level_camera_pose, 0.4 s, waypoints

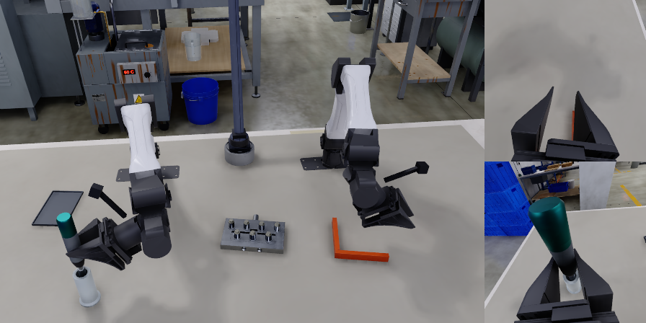R -367 675 645, -88 37 -28, -31 -3 95, 30. L 400 740 790, 59 79 -14, -23 0 -97, 40. Camera 847, -1 58 81, 100 1 0
R408669411412537472469497595030 L600685448559579486477500403040

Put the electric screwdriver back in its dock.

R408671411412537471469499595020
